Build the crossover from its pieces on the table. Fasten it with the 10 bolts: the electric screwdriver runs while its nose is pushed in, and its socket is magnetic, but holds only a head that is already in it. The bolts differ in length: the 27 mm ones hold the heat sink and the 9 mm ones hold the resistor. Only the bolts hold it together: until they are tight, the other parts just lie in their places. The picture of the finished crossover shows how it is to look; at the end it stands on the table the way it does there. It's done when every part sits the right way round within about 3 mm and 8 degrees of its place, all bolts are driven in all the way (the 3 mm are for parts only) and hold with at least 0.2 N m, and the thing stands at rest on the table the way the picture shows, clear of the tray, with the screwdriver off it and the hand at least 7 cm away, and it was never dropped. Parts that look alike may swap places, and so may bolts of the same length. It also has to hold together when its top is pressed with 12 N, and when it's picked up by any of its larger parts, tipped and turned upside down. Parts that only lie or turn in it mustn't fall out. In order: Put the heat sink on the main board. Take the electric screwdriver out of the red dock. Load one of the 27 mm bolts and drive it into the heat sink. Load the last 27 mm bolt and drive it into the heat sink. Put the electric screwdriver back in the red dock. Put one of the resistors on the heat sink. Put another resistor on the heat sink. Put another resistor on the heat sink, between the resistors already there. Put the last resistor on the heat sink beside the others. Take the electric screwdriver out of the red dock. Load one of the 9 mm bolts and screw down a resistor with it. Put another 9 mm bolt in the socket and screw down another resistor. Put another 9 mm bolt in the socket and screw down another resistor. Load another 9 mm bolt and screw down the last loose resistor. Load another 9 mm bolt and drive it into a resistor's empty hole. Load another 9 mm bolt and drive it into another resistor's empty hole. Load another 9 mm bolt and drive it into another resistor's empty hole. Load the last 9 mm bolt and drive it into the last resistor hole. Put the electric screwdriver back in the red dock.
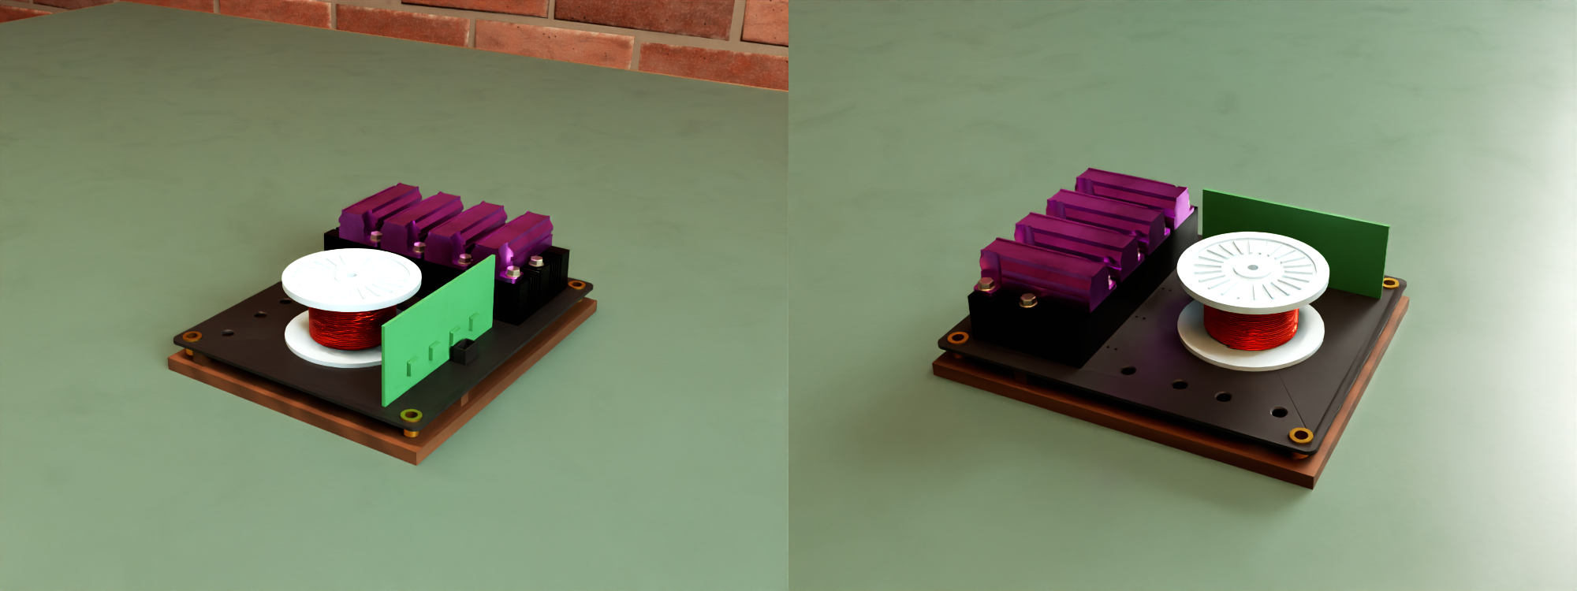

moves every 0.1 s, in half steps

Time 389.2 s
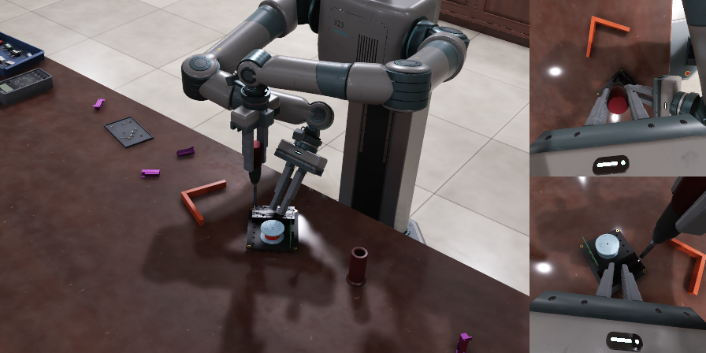C537 R511796607461580453423500563017e460733672 L497762609500600500563500578038e576687582

L501526503
L503526504
L501520503
L501514503
L501514503
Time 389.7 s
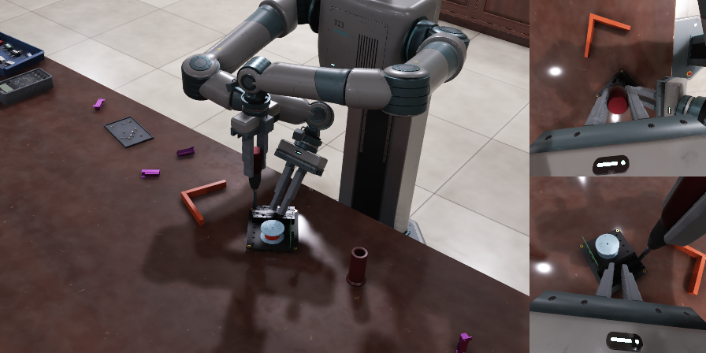C537 R511796607461579453423500563017e460733672 L497766610500600500563500578038e576690582

L501512503502500501500
hold
hold
hold
L501512503
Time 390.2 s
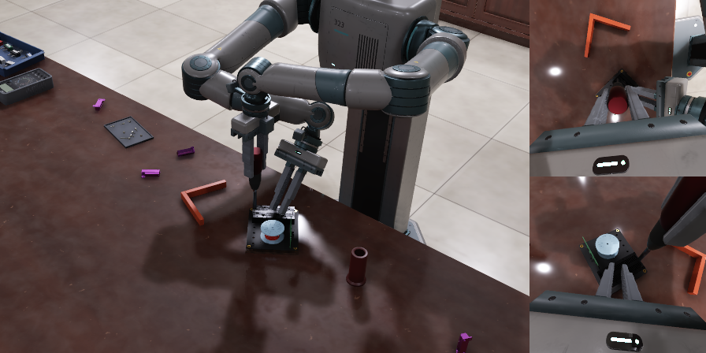C537 R511796607461579453423500564017e460733672 L497766609500600500563500578038e576690582

hold
hold
hold
hold
hold
